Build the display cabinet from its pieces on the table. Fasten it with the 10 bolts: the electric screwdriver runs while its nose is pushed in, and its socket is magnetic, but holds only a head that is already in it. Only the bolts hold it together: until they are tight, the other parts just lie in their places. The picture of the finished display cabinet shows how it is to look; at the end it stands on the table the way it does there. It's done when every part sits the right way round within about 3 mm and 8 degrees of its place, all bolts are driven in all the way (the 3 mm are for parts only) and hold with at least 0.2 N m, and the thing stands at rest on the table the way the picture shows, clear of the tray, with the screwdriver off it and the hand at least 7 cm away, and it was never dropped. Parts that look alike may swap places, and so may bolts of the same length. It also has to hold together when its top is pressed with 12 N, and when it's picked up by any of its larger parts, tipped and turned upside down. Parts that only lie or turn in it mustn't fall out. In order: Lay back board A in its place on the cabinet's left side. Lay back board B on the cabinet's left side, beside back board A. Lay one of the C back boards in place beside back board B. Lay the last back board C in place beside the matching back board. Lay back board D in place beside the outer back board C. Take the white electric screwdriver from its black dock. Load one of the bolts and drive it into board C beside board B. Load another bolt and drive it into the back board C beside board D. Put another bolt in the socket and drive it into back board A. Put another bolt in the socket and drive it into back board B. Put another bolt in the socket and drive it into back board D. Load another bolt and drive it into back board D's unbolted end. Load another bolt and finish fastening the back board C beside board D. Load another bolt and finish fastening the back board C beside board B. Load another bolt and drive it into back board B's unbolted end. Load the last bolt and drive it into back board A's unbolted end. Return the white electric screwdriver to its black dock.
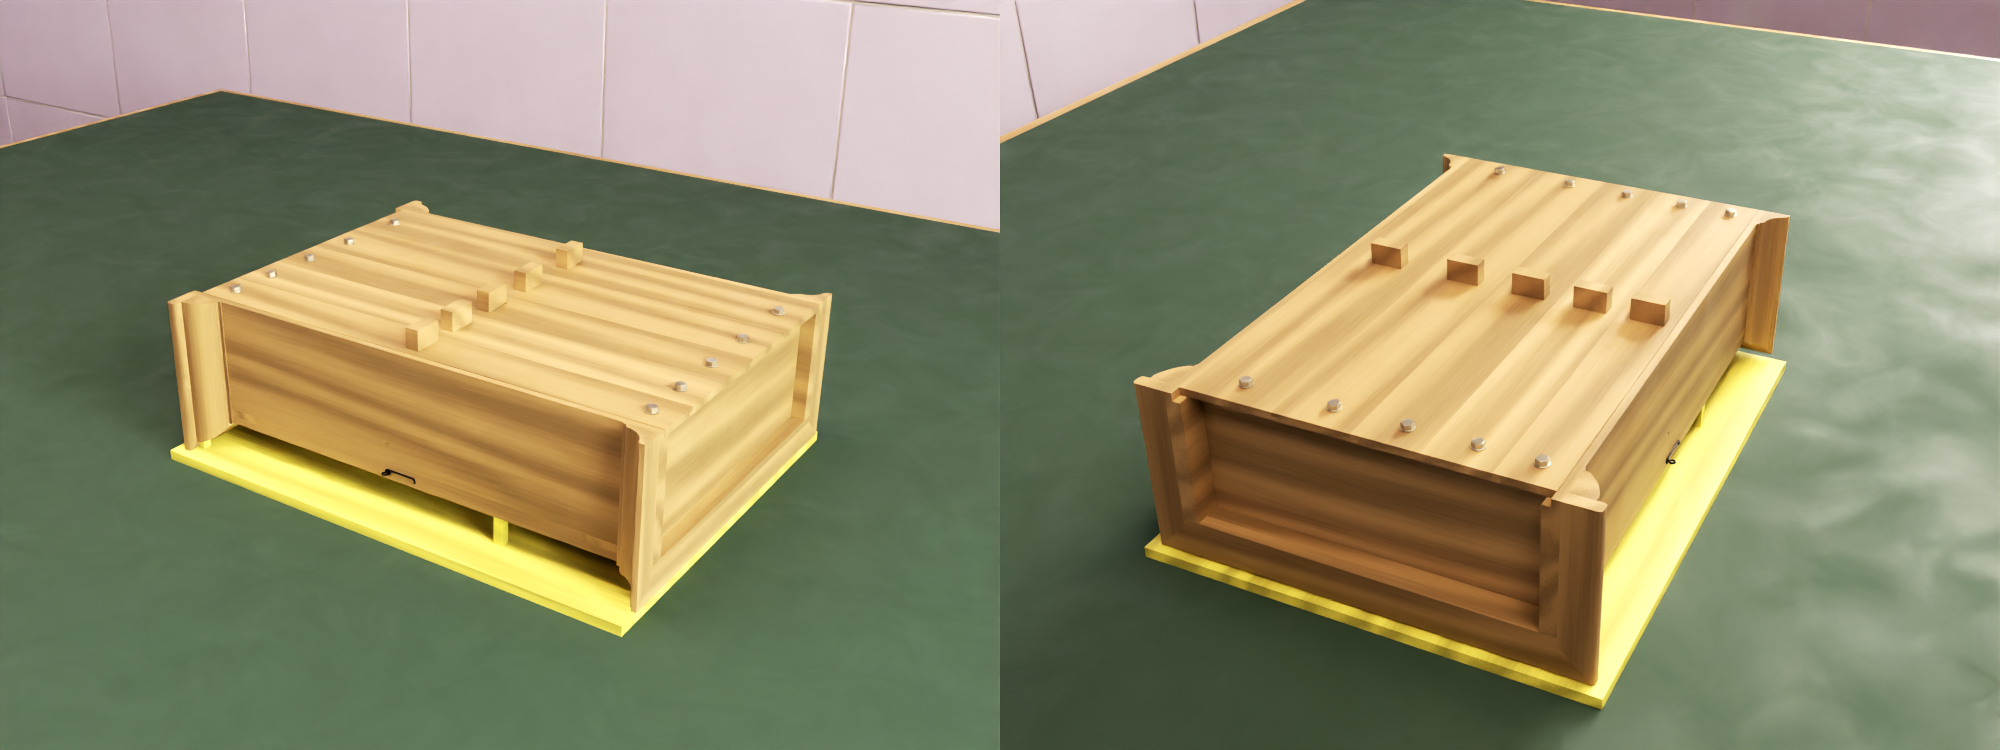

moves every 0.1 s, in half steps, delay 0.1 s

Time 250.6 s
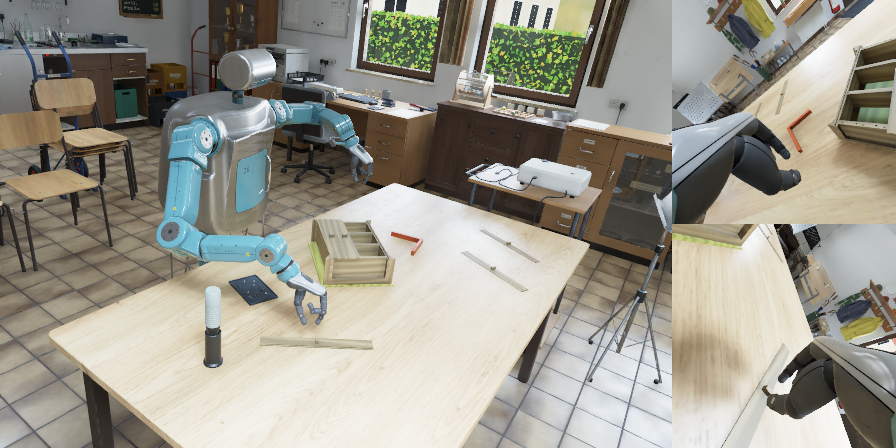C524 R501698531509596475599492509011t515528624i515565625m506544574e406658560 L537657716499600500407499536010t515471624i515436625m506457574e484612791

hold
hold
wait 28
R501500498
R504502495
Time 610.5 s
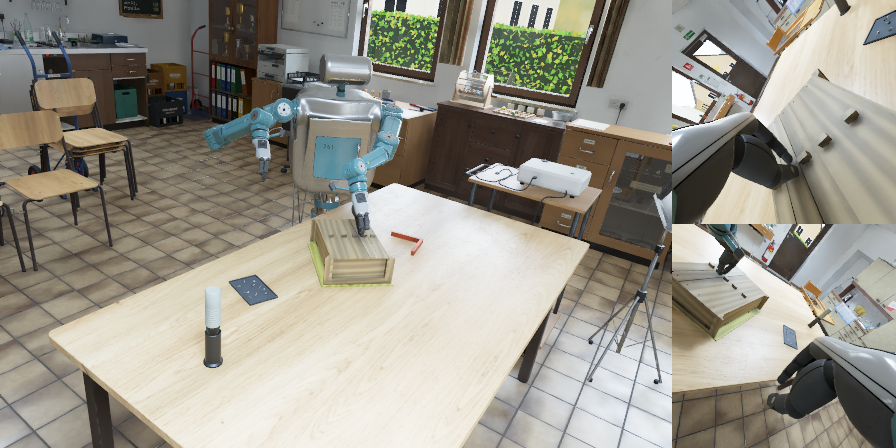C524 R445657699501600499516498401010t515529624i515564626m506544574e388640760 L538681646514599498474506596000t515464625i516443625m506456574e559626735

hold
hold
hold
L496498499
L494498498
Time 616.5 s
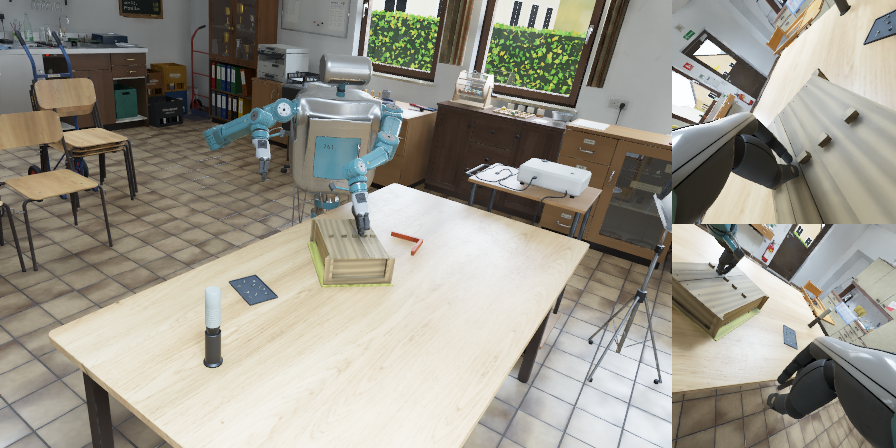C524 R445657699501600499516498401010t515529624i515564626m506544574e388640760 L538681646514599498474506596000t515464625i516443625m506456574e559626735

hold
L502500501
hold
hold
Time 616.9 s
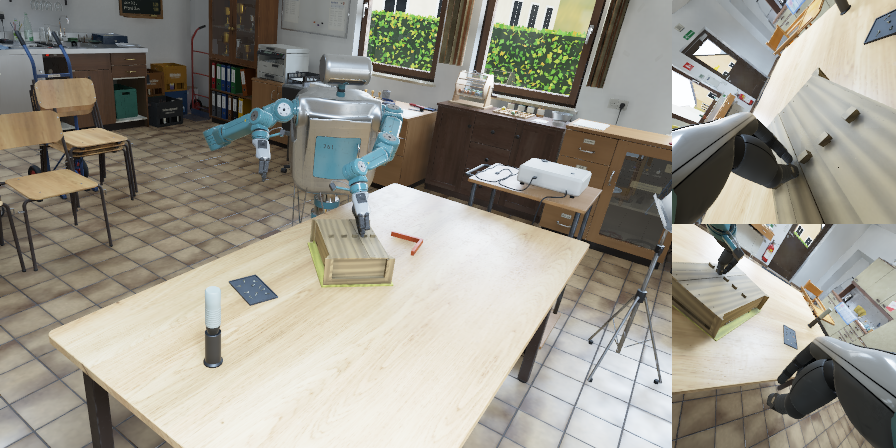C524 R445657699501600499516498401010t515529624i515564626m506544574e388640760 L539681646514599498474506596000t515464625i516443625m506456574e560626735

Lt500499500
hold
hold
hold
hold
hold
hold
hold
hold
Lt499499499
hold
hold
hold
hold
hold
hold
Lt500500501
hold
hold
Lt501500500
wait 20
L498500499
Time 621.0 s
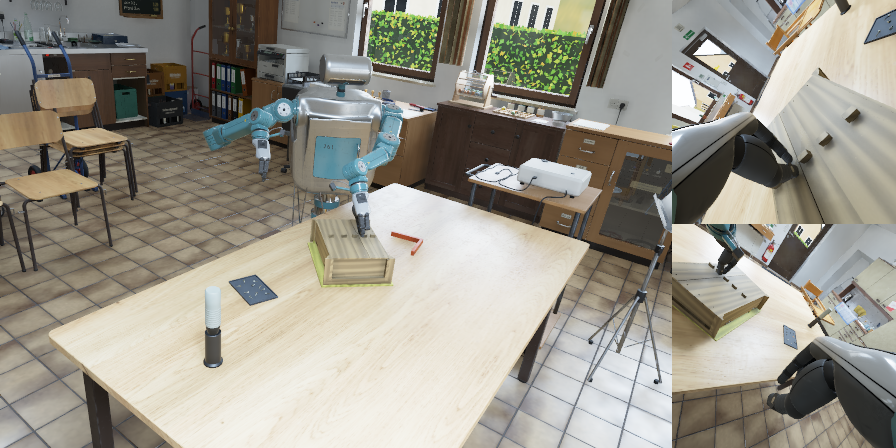C524 R445657699501600499516498401010t515529624i515564626m506544574e388640760 L539681646514599498474506596000t515463625i516443625m506456574e560626735

L496500499
hold
L496498499
L498492499
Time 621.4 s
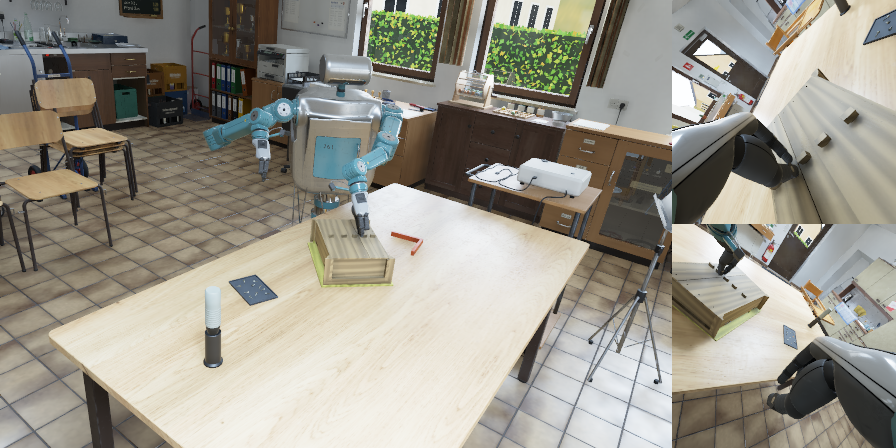C524 R445657699501600499516498401010t515529624i515564626m506544574e388640760 L538681646514599498474506596000t515463625i516443625m506456574e558626735

L497484501
L500476500
L501472498
L500474500
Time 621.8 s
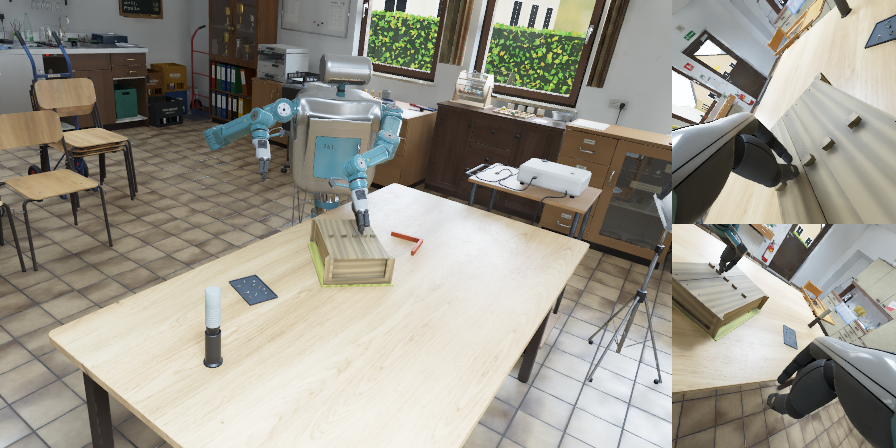C524 R445657699501600499516498401010t515529624i515564626m506544574e388640760 L538676646514599498474506596000t515463625i516443625m506456574e560624734

L499480502
hold
L502496501
hold
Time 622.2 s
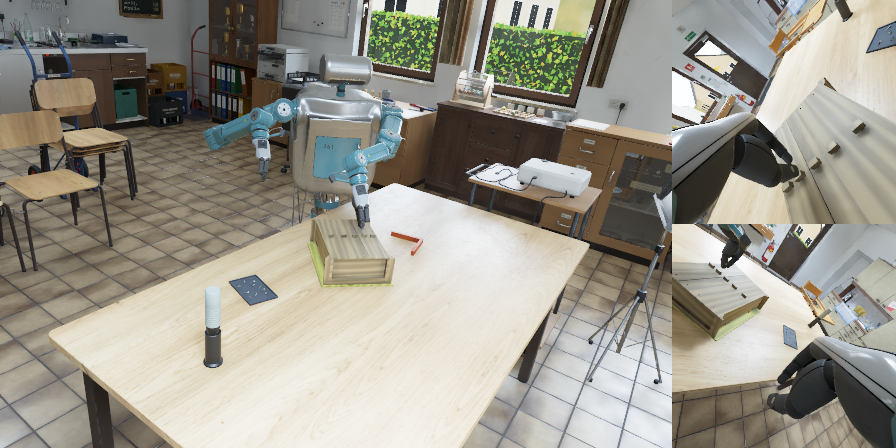C524 R445657699501600499516498401010t515529624i515564626m506544574e388640760 L538674646514599498474506596000t515463625i516443625m506456574e561623734

hold
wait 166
L502502501
L516504503
L530506506e541502497
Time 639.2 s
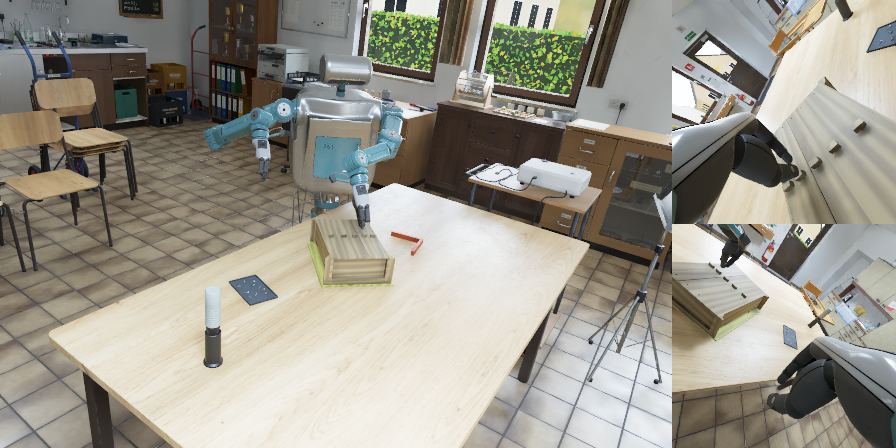C524 R445657699501600499516498401010t515529624i515564626m506544574e388640760 L539674646514599498474506596000t515463625i516443625m506456574e563624734

L534510507
L527514507
L515520505
L508518502
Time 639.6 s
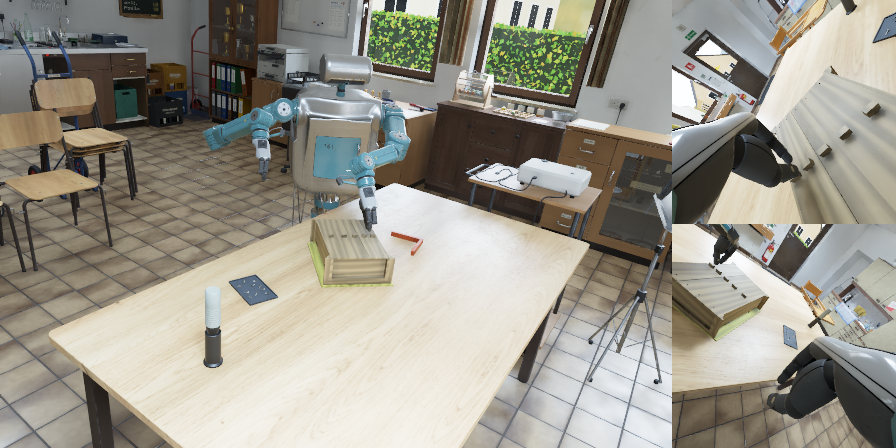C524 R445657699501600499516498401010t515529624i515564626m506544574e388640760 L545677647514599498474506596000t515463625i516443625m506456574e571625734

L502510501
hold
L500500500
hold
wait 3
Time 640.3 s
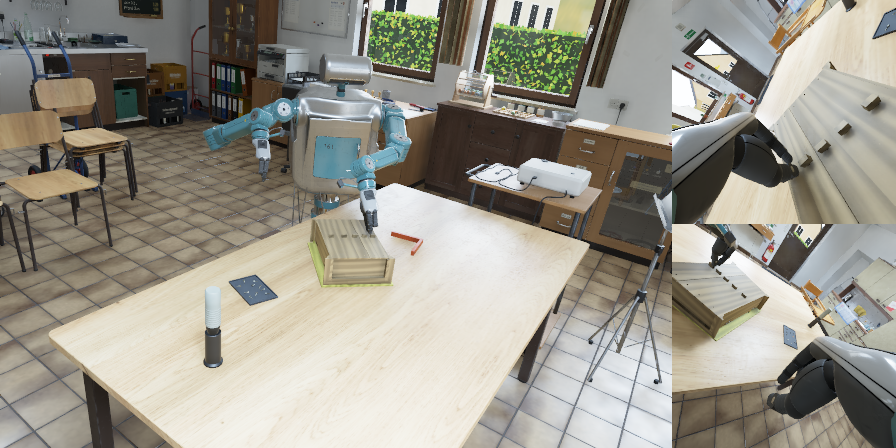C524 R445657699501600499516498401010t515529624i515564626m506544574e388640760 L545678648514599498474506596000t515463625i516443625m506456574e571626734

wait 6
L501504498
L501508498
L501510498
L501510498
L503508499
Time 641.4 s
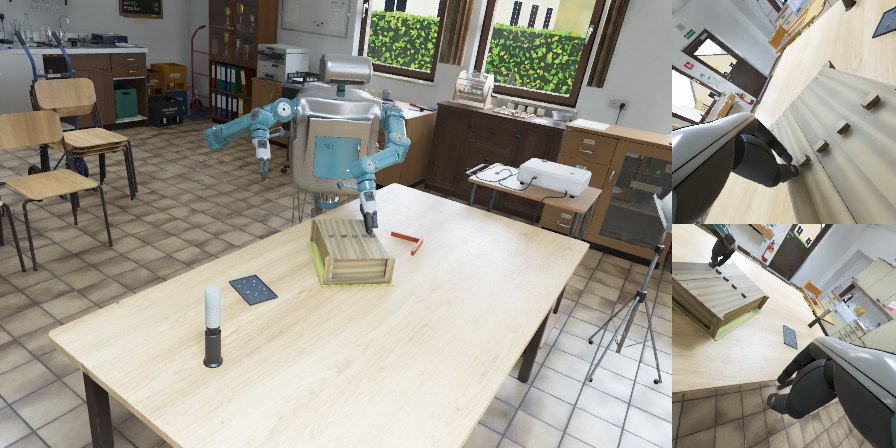C524 R445657699501600499516499401010t515529624i515564626m506544574e388640760 L545680647514599498474506596000t515463625i516443625m506456574e570627734

L502506501
L500506500
hold
L500502500
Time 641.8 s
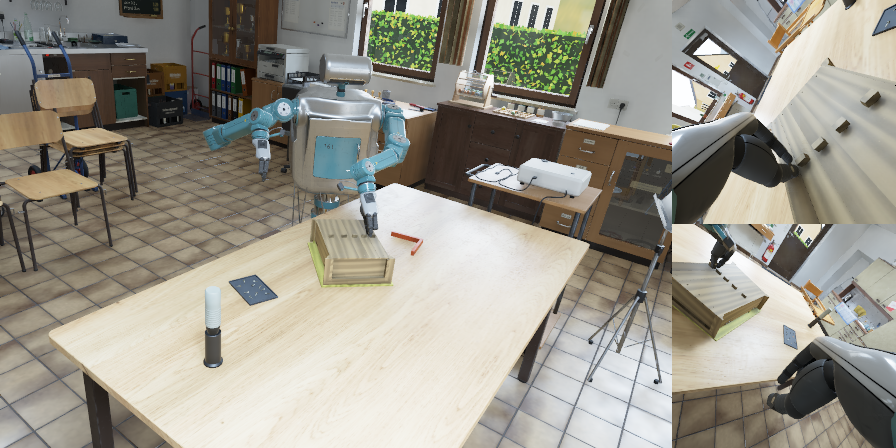C524 R445657699501600499516498401010t515529624i515564626m506544574e388640760 L545681647514599498474506596000t516463625i516443625m506456574e570627734

hold
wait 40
L500498500
L498494499
L498486499
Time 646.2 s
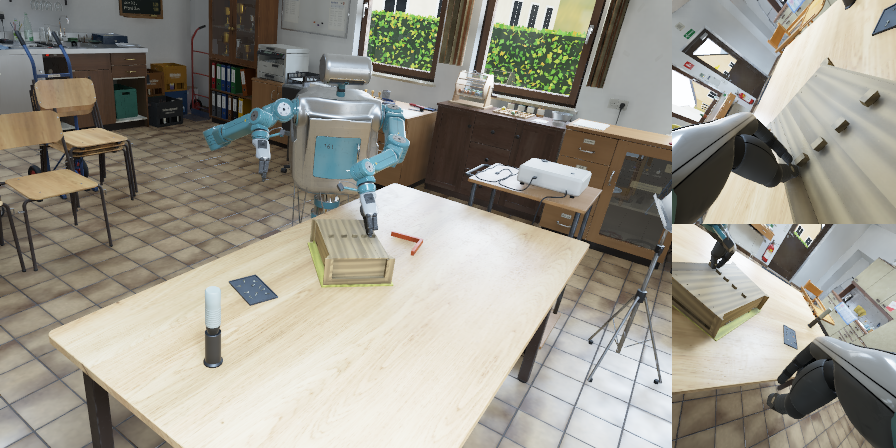C524 R445657699501600499516498401010t515529624i515564626m506544574e388640760 L545681647514599498474506596000t516463625i516443625m506456574e570627734

L498480499
L500474500
L501470498
L501470496
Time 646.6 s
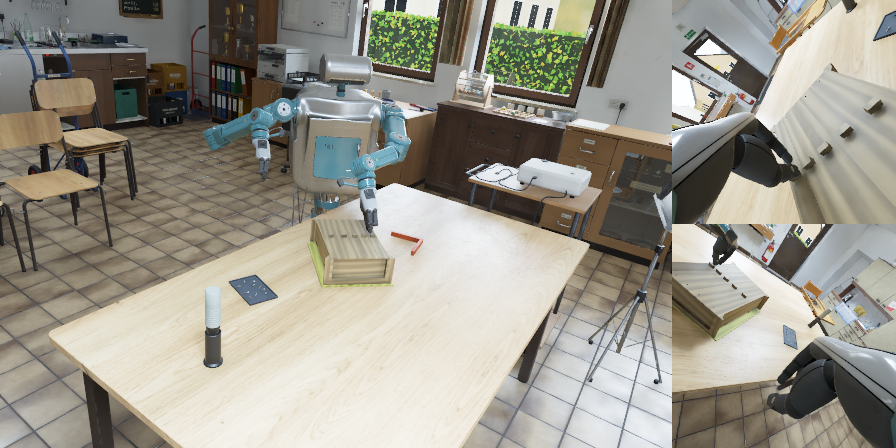C524 R445657699501600499516498401010t515529624i515564626m506544574e388640760 L545675647514599498474506596000t516463625i516443625m506456574e571625734

L498476499
L497484501
L500492500
hold
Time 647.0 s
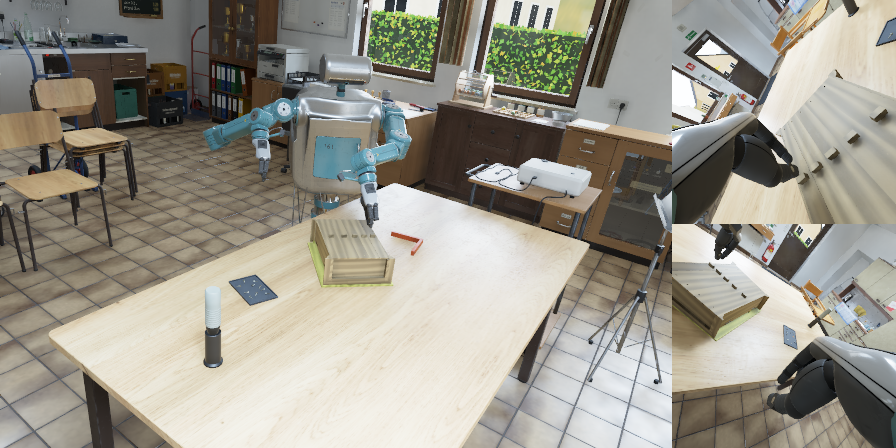C524 R445657699501600499516498401010t515529624i515564626m506544574e388640760 L545672647514599498474506596000t516463625i516443625m506456574e571623734

hold
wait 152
Lt499502500i500496501m500500501
Lt499514502i500483503m499498515
Lt499529503i501469503m498481539
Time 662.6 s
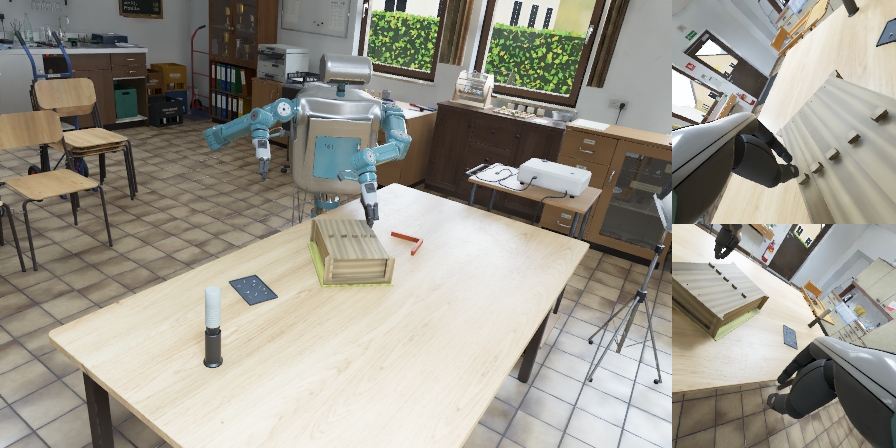C524 R445657699501600499516498401010t515529624i515564626m506544574e388640760 L545672647514599498474506596005t515467625i516438627m506457578e571623734

Lt501536501i504465500m498457547
Lt501529498i504476498m499448533
Lt501518497i504487498m500462512
Lt500513496i502489497
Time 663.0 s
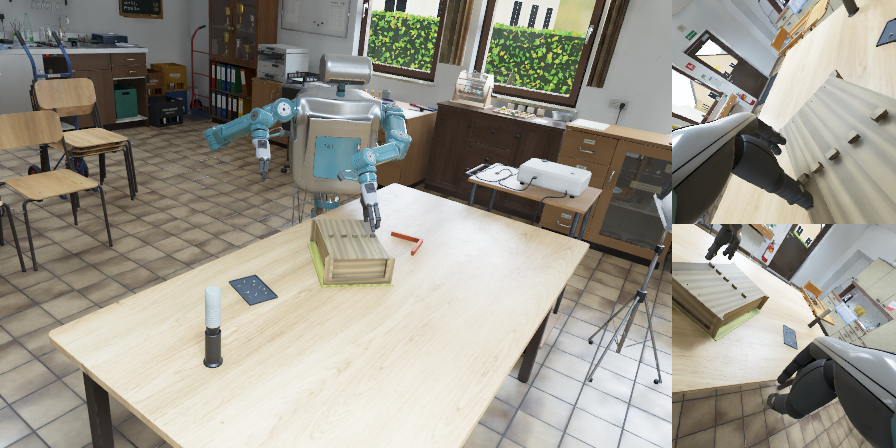C524 R445657699501600499516498401010t515529624i515564626m506544574e388640760 L545672647514599498474506596084t516504625i520403627m504406626e571623734

Li501491497m500487499
hold
Lt500502500
hold
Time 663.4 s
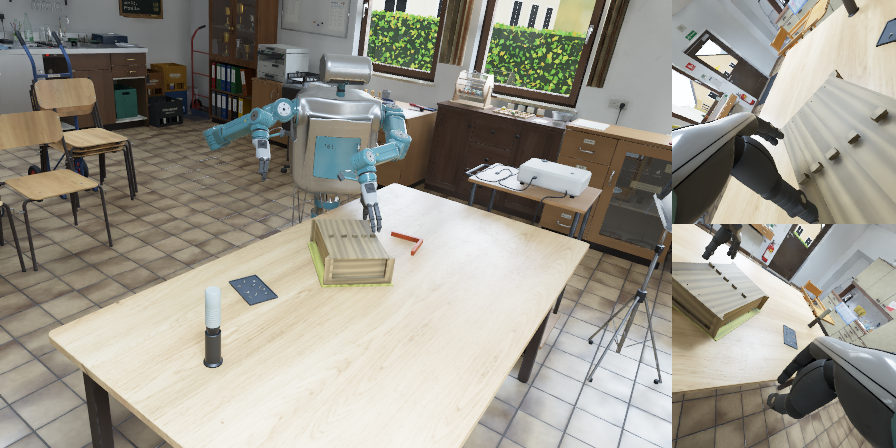C524 R445657699501600499516498401010t515529624i515564626m506544574e388640760 L545672647514599498474506596096t516511623i521395624m504394625e571623734

Li500501500
L500496500
L496478499500502500500i500499500e501476496
L492458499501506496500
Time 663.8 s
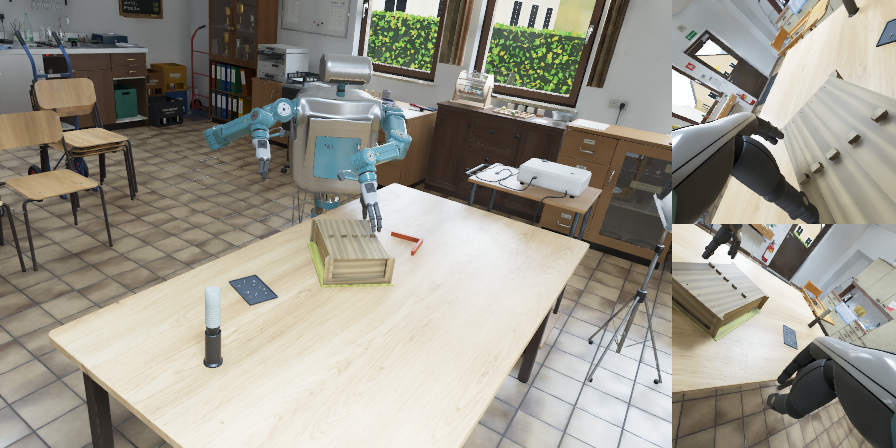C524 R445657699501600499516499401010t515529624i515564626m506544574e388640760 L545670647514599498474506597096t516512623i521395624m504394625e571621733

L481454506507520485500
L470464515513538475500
L466478520511546468500
L465488522509548467500e501484498
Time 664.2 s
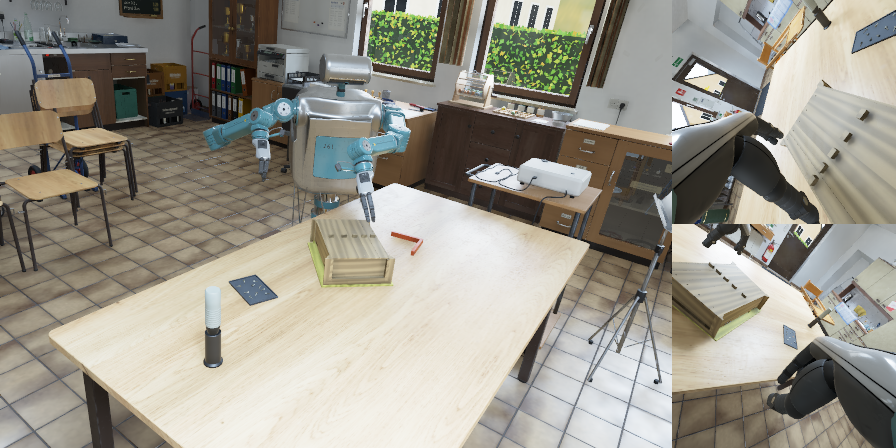C524 R445657699501600499516499401010t515529624i515564626m506544574e388640760 L540662649530595498499502600096t516512623i521394624m504394625e569616733

L466492520506548464500
L464490520504550463500
L462490519501550465500
L464490520497548465500
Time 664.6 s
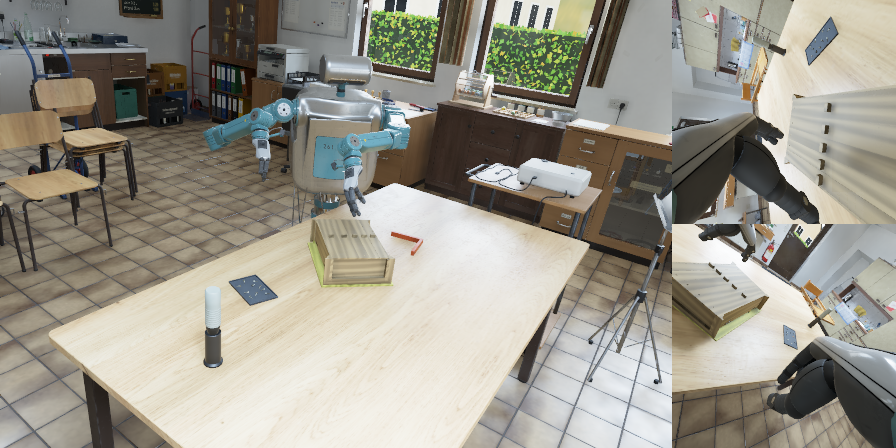C524 R445657699501600499516498401010t515529624i515564626m506544574e388640760 L533659653552584485535495593096t516512623i521394624m504394625e569613733

L468490521492548466500
L470492522490548467500e523502501
L470494522490548467500
L469496524485548468500
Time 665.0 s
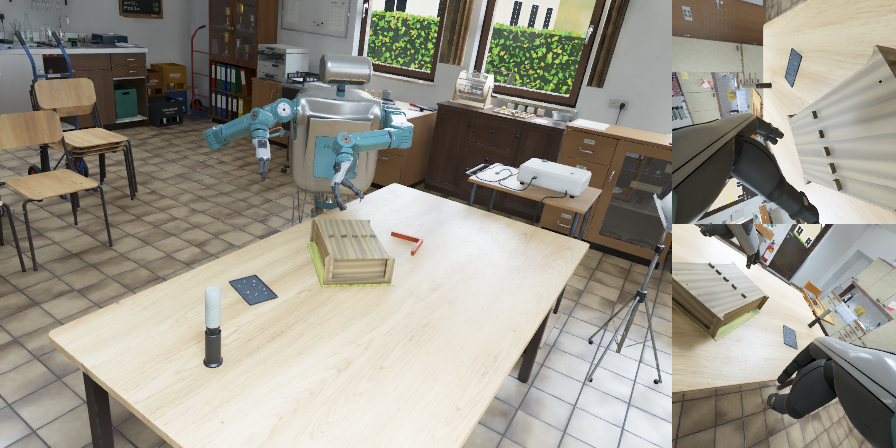C524 R445657699501600499516498401010t515529624i515564626m506544574e388640760 L527657657561567458565488575096t516512623i521394624m504394625e574613733

L469494524480548470500
L472496522480548472500
L472496520477548474500
L474496521476548475500
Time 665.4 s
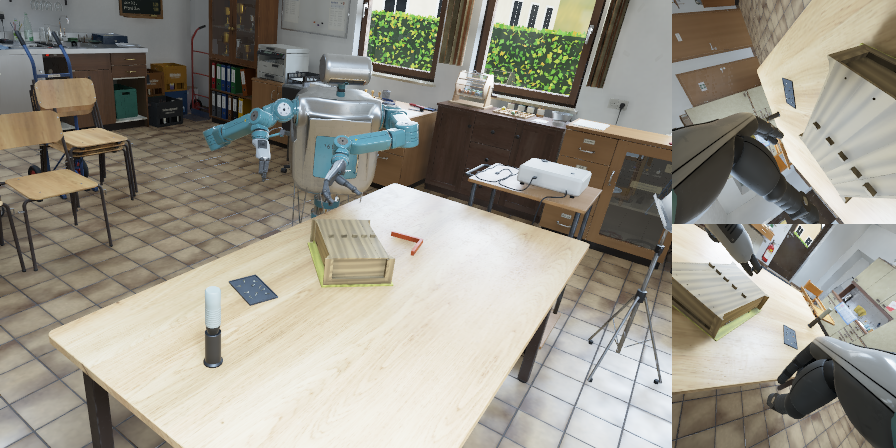C524 R445657699501600499516499401010t515529624i515564626m506544574e388640760 L520654660552545428585482550096t516512623i521394624m504394625e580612733

L477498520477544480500
L480498517480538485500
L486498512485528489500
L493498508487518494500
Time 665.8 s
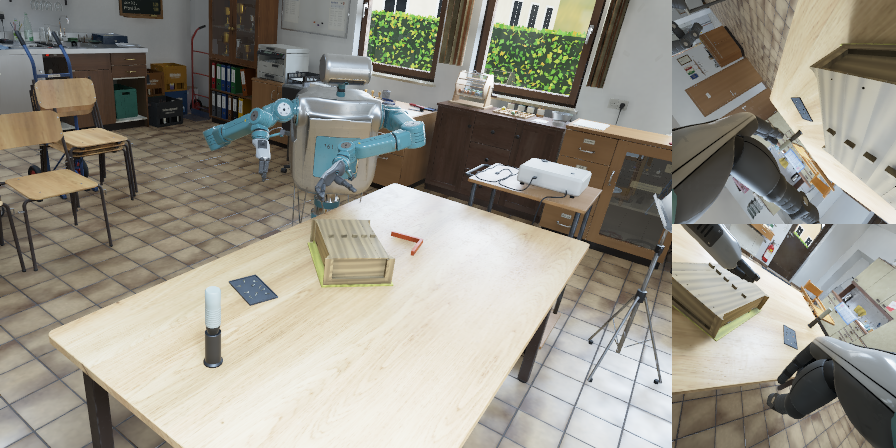C524 R445657699501600499516499401010t515529624i515564626m506544574e388640760 L515653663533527410593477527096t516512623i521394624m504394625e586612734

L497498503
L500500500498502499500
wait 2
L500500500
hold
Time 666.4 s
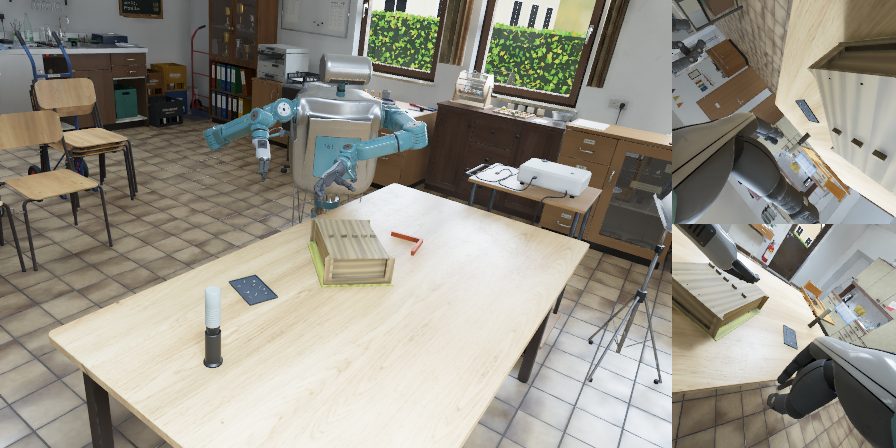C524 R445657699501600499516498401010t515529624i515564626m506544574e388640760 L514653663530524408594477525096t516512623i521394624m504394625e587612734

R500494500e497490501 L500494500e505518504
R499480502e492466504 L499480502e513552513
R499466502e491448508 L499466502e511568525
R500462500e493446508 L502464501e500564532
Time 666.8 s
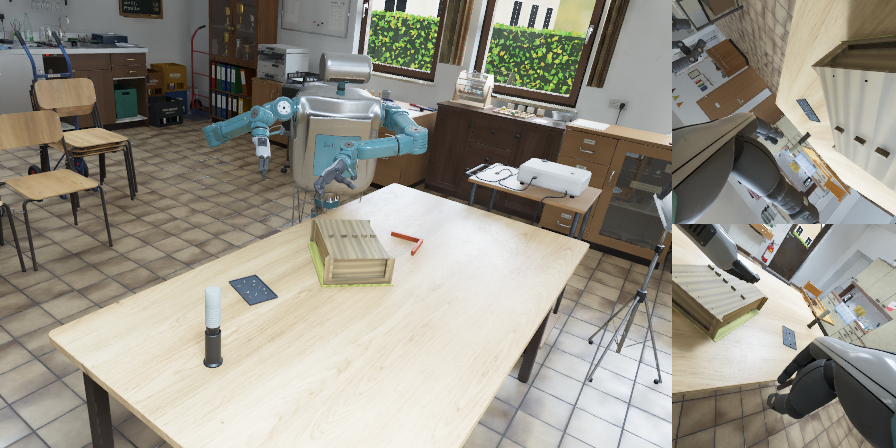C524 R445653699501600499516498401010t515529624i515564626m506544574e386634761 L514648664530525408594477524096t516512623i521394624m504394625e589621737

R500474500e494456506 L503476499e492560531
R501492498 Le490558524
L501504498
hold
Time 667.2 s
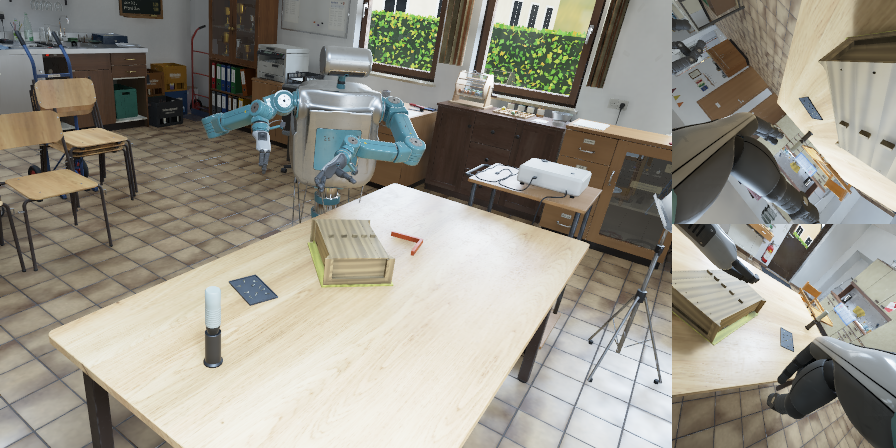C524 R445650699501600499516499401010t515529624i515564626m506544574e386629762 L514646663530525408594477524096t516512623i521394624m504394625e587631742

hold
hold
R500500500
hold
B503497501
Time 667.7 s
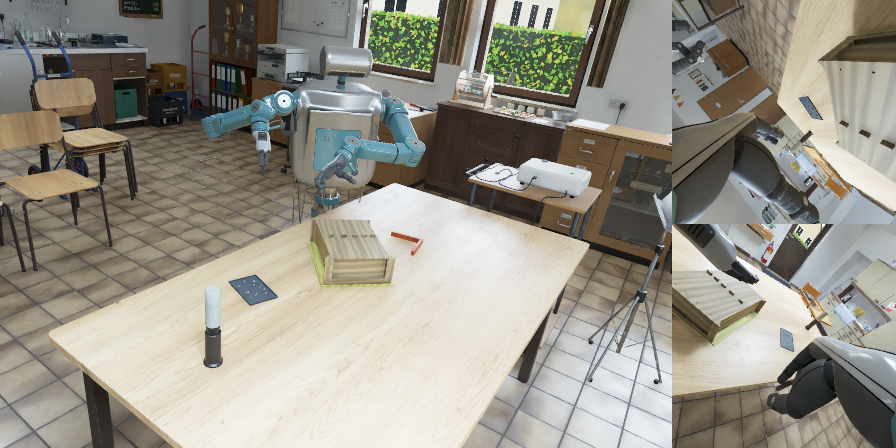C524 R445649699501600499516499401010t515529624i515564626m506544574e386629762 L514646663530524408594477524096t516512623i521394624m504394625e587631742

B507490504
B513483506
B518477508
B523471511
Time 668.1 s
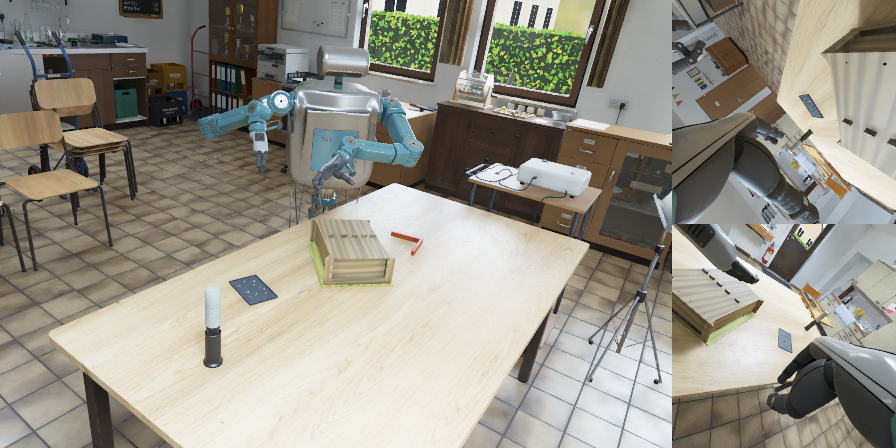C524 R441649691501600499518498402010t515529624i515564626m506544574e381629753 L511646657531524408594477526096t516512623i521394624m504394625e583631737

B527466513
L499500497 B531461515
B535457516
B538454518
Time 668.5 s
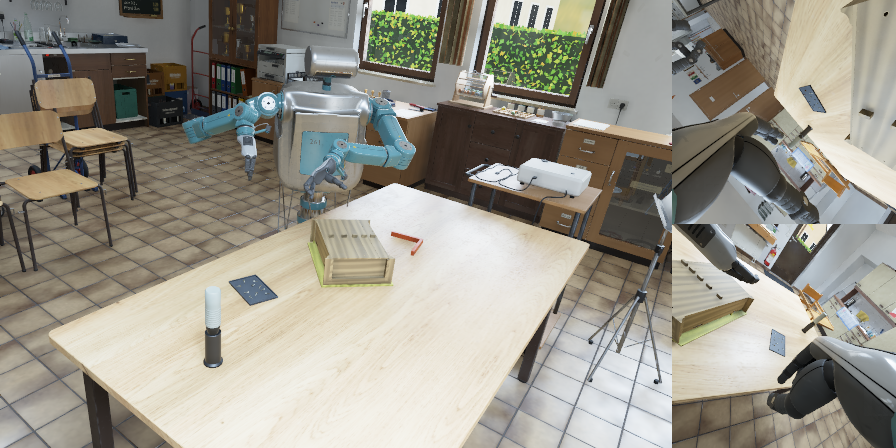C524 R432649672501600499523498403010t515529624i515564626m506544574e370629731 L504646641536524410592477530096t516512623i521394624m504394625e572631724

B540451519
B541449519
B542448520
B542447520
